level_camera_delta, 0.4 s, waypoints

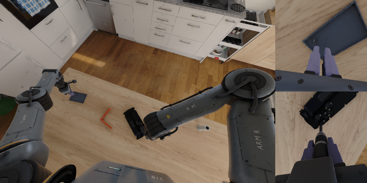R 67 650 -3, -3 100 2, 1 -2 100, 30. L -620 810 308, -11 99 -10, 48 -3 -88, 12. Base. Head 10 68. Camera 864, 0 93 38, 100 0 0

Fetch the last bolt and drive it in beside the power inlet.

R500499500500500500471 L485510512502500504500 B500500500 E501500
